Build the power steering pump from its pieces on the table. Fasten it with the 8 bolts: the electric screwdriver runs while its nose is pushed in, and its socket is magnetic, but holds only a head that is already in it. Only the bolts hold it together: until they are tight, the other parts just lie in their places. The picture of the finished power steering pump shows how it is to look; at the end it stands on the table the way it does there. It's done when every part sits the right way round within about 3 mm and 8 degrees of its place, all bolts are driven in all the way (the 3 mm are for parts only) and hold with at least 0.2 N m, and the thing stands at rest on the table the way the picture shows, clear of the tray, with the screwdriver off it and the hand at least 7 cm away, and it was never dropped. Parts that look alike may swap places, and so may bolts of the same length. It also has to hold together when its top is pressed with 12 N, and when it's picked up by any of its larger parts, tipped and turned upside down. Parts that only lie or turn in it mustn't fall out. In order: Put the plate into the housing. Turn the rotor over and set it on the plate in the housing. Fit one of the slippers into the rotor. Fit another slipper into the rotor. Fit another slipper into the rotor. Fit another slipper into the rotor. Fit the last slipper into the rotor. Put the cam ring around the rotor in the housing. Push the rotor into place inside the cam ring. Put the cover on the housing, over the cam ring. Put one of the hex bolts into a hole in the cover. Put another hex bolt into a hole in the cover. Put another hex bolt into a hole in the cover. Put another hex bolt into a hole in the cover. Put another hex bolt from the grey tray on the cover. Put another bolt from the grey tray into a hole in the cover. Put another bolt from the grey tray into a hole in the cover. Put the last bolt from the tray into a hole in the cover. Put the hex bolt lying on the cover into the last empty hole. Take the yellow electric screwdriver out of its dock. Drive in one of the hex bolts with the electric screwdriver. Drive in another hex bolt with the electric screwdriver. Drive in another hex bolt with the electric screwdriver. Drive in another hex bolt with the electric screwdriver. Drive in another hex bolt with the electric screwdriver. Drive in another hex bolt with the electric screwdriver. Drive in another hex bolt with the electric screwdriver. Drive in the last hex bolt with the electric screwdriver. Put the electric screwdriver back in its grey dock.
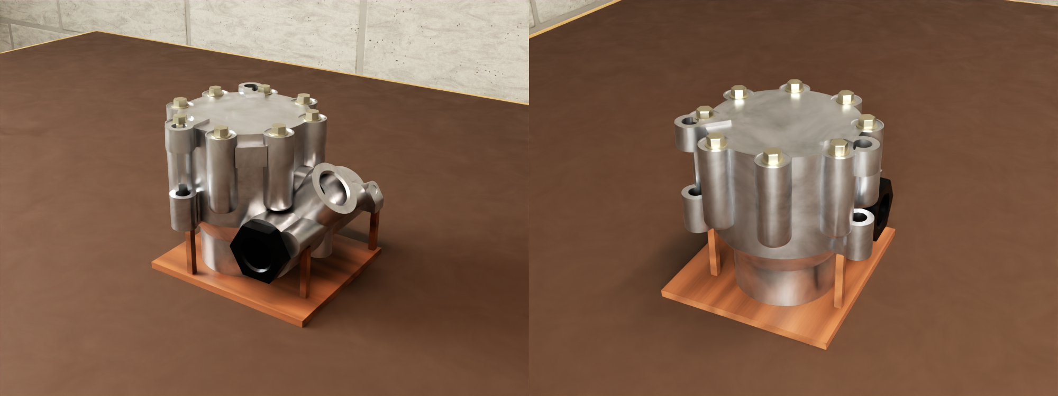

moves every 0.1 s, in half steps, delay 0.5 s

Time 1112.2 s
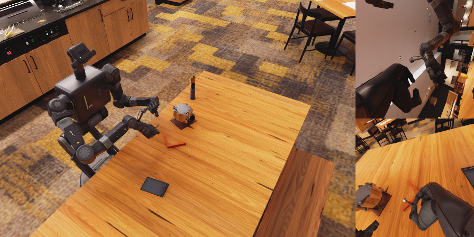C542 R459801566525562575575537445000t518537606i519553608m507545563r490543556l478542551e370780492 L457794583543513410544584533009t517470607i518436608m506456574r490460566l479461560e382823662

hold
hold
hold
hold
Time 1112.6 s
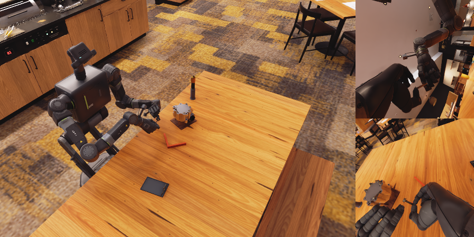C542 R458799572524558578574541447000t518537606i519553608m507545563r490543556l478542551e372782494 L460795577542513410544584532009t517470607i518436608m506456574r490460566l479461560e386823660

hold
hold
hold
R498498500
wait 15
L500498492500500502500
L505500484500502504500
L507500478
L507500478502502502500
L505500480
L503502484
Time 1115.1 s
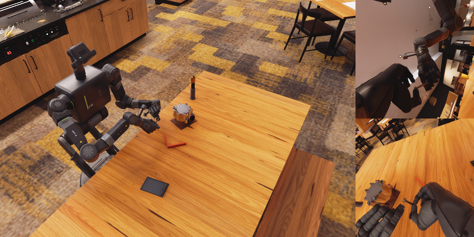C542 R458799572524558578575541447000t518537606i519553608m507545563r490543556l478542551e372782494 L460795577542513410544584532009t517470607i518436608m506456574r490460566l479461560e386823660

L500500490
hold
hold
Lt500498500i500502500
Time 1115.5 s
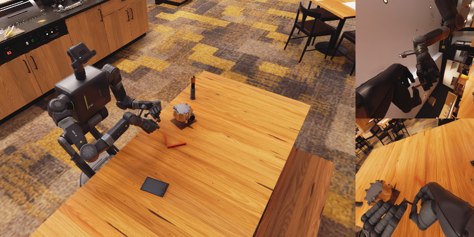C542 R458799572524558578575541447000t518537606i519553608m507545563r490543556l478542551e372782494 L461795573541514410542585532009t517470607i518436608m506456574r490460566l479461560e389823658

Lt500495500i501506500
hold
Li501506499
Lt500498500i500506500
